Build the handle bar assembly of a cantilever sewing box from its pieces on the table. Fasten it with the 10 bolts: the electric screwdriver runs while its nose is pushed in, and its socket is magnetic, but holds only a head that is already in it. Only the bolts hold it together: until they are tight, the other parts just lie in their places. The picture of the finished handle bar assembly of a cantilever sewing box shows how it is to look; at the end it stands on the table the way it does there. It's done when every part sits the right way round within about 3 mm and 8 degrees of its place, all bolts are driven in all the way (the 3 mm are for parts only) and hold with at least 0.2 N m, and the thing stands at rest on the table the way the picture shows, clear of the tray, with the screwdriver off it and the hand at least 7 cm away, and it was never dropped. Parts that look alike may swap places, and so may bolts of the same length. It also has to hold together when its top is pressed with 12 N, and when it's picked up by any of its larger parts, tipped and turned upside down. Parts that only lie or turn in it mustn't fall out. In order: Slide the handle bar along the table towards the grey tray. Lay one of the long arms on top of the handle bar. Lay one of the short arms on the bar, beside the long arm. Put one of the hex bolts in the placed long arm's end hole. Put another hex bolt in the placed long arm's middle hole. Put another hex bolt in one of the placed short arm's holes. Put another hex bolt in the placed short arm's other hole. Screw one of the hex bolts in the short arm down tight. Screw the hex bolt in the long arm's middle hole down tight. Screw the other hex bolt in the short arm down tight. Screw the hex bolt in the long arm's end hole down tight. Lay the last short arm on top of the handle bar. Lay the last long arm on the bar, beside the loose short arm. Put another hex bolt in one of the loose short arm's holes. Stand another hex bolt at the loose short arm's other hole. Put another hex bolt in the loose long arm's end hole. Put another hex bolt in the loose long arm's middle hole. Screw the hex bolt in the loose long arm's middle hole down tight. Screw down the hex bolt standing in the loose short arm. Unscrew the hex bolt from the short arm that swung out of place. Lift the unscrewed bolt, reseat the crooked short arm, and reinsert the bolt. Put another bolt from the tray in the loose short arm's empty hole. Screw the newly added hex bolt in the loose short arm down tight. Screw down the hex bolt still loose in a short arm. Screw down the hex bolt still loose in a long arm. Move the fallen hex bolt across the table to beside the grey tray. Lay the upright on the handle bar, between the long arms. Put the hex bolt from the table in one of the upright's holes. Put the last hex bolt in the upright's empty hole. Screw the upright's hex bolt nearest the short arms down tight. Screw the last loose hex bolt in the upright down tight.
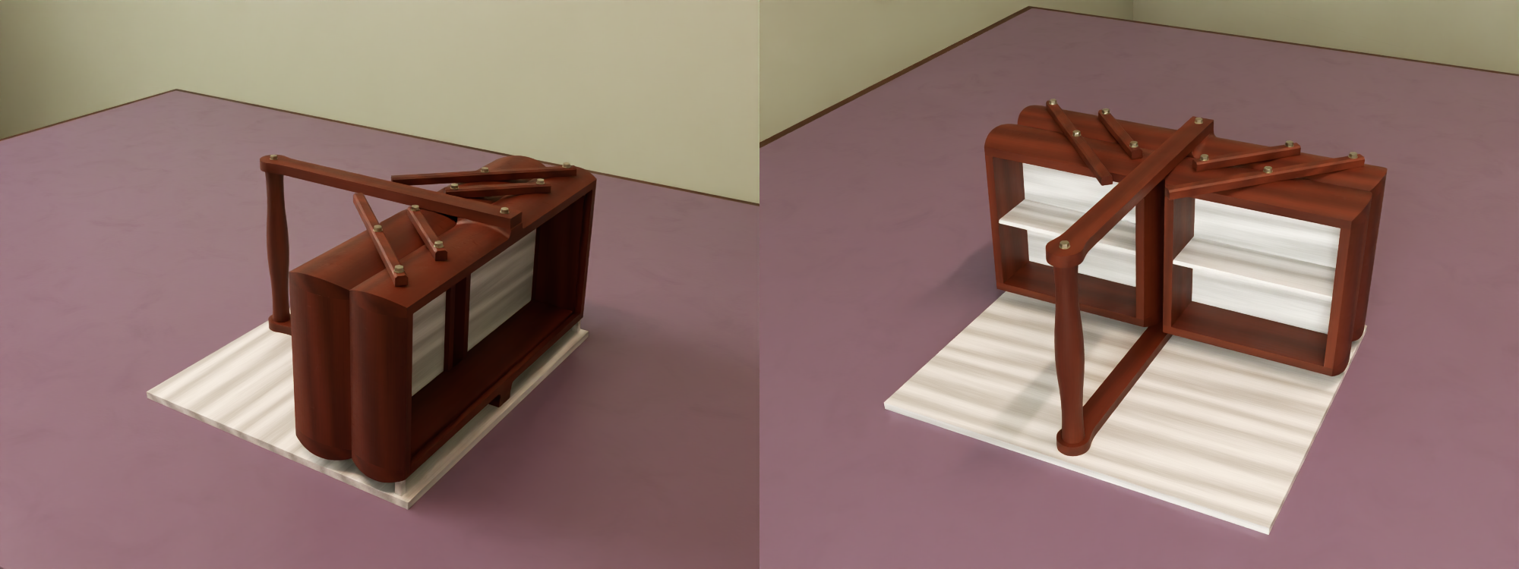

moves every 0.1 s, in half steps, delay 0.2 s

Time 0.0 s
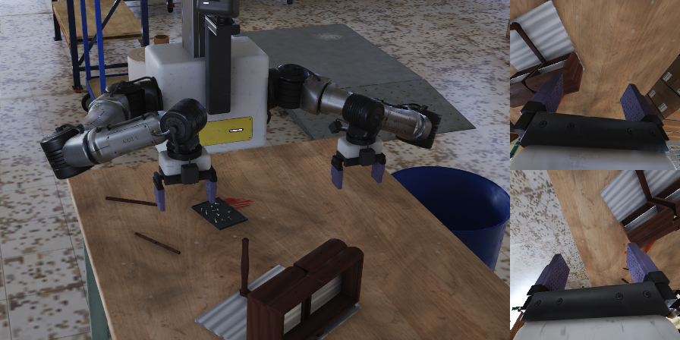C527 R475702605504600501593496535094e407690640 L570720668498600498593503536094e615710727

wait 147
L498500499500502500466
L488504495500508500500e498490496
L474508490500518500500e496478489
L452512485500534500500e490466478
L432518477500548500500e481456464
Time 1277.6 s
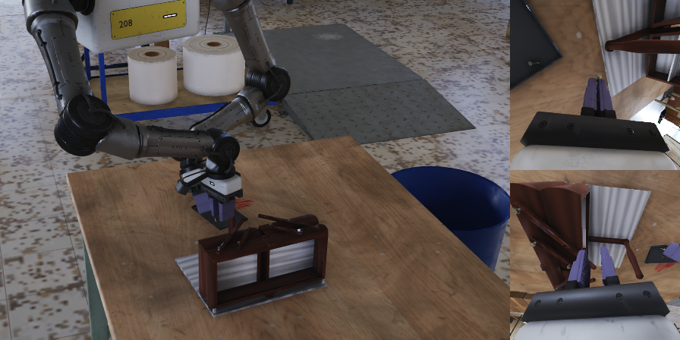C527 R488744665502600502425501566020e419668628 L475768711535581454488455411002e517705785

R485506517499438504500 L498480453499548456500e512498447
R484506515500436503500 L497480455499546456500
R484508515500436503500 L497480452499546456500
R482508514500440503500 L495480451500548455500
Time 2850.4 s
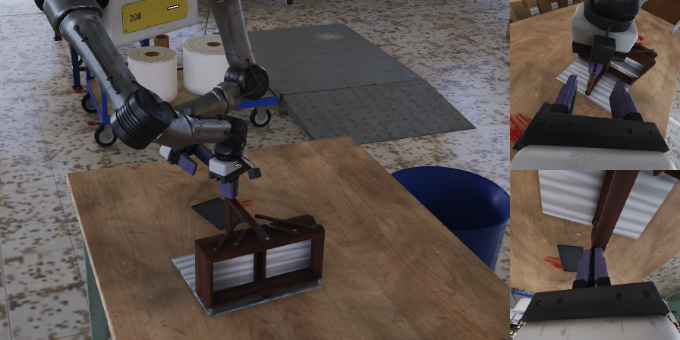C527 R490748695499600498439498420004e447667635 L475734708575537445441500419054e501705789

R486540498 L526512480
L528514477
L527516476
L525516477
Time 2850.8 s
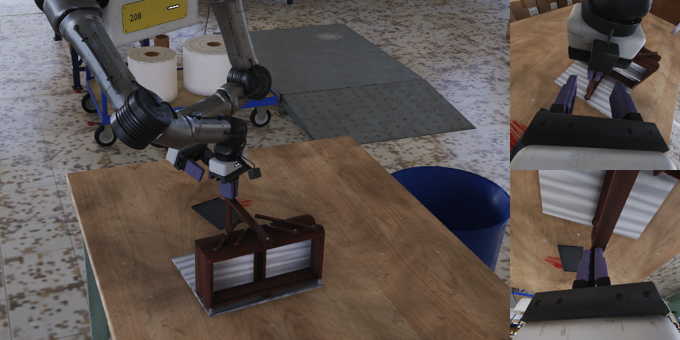C527 R490748695499600498439498420004e447667635 L480736704575537446442500419054e504704787

L524514481
L519510485
L513508488
L509506492
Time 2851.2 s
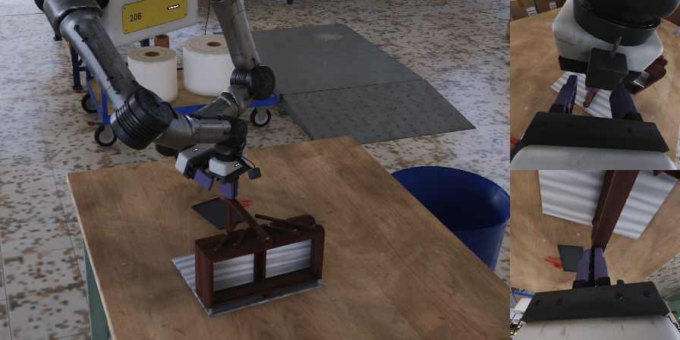C527 R490748695499600498439498420004e447667635 L486740699575537446442500419054e506704785

L505504494500500500460
L503504497500500500460
L500502500500500500460
L499502502
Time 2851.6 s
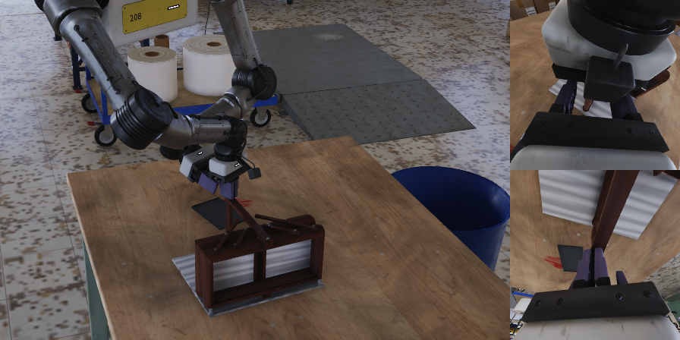C527 R490748695499600498439498420004e447667635 L488740697575537445441500419054e507703784

L497502503500500500460
L496500502500500500460
hold
hold
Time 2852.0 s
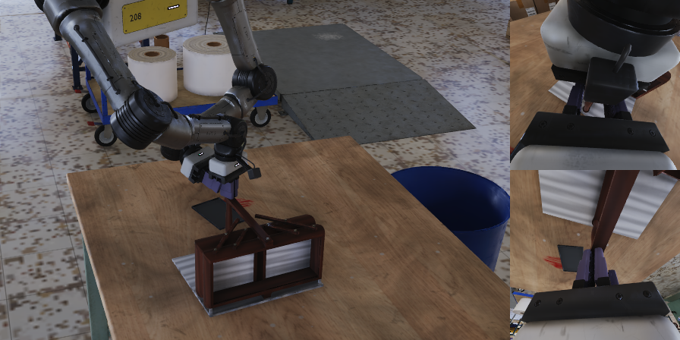C527 R490748695498600498440497420004e447667635 L489741698576537446441500419032e507703784

hold
hold
hold
hold
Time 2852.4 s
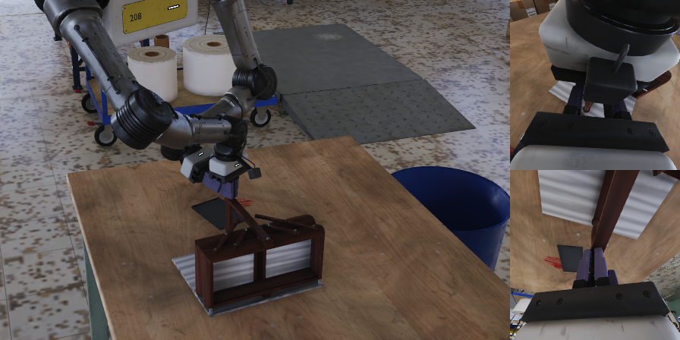C527 R490748695498600498440497420004e447667635 L489741698576537446441500419032e507703784

hold
hold
hold
hold
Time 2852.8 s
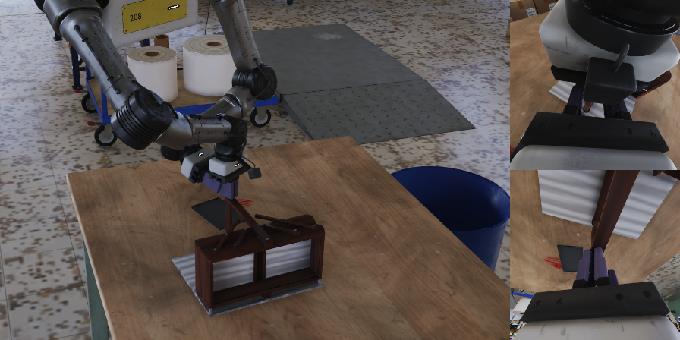C527 R490748695498600498440497420004e447667635 L489741698576537446441500419032e507703784

R486540498500508503500 L496500502499508502500
R486540498500522503500 L497500503499522502500e538484512
R486540498500534503500 L499500504499534502500
R486538498500538503500 L499500504499538502500
R486538498500540503500 L500500506499538502500
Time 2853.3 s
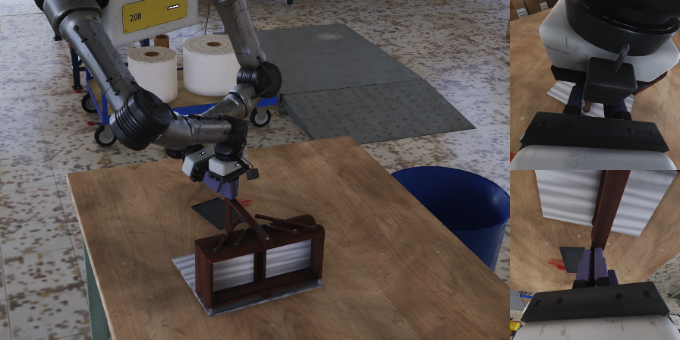C527 R490748695498600498427497432004e446669635 L489741698565537433428500430032e513701786

R484538497502540501500 L500500506499538502500
R484538497502538501500 L502500504500538500500
R484538497502538501500 L502500504499538502500
R484540497502538501500 L503500505499538502500
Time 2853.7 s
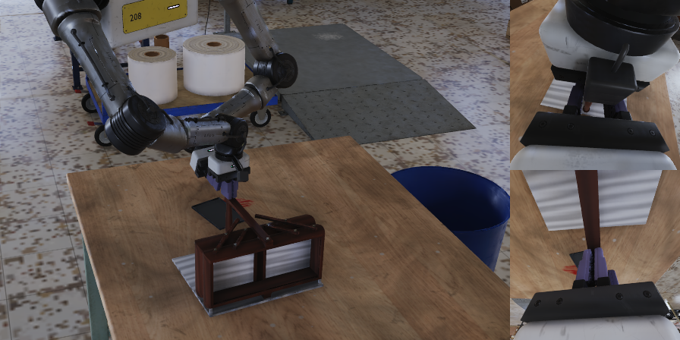C527 R490748696497600499411497455005e443672636 L490741699544537418412500453032e524694790

R484540497502538501500 L503500505499538502500
R483540498500538500500 L503500505499538502500e553460504
R483540498500538500500 L505500504499538502500
R483540498502538501500 L503500503499538502500
